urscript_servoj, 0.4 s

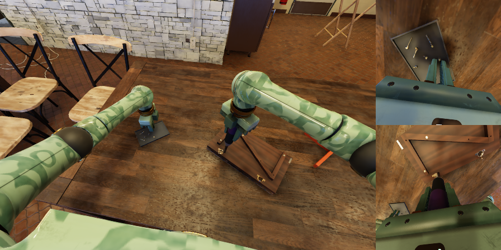R joints 67 23 -71 95 106 -122 -28, 465 -91 933, 0 0 -100, -71 -71 0, 33. L joints 50 22 -47 54 74 -97 -35, 551 263 775, 0 0 -100, 99 11 0, 9. Torso joints 366. Base. Camera 129 12 1395, 60 10 -79, 16 -99 0
servoj([1.1698, 0.4081, -1.2374, 1.6540, 1.8514, -2.1227, -0.4889]) # right
rq_move(179) # right
servoj([0.8798, 0.3779, -0.8155, 0.9348, 1.2925, -1.6929, -0.6091]) # left
rq_move(234) # left
set_torso([0.366])
set_base([0.000, 0.000, 0.0000])

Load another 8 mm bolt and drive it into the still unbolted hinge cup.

servoj([1.1581, 0.4080, -1.2346, 1.6498, 1.8365, -2.1132, -0.4999]) # right
rq_move(203) # right
servoj([0.8818, 0.3760, -0.8153, 0.9296, 1.2930, -1.6922, -0.6117]) # left
rq_move(233) # left
set_base([0.000, 0.000, 0.0001])
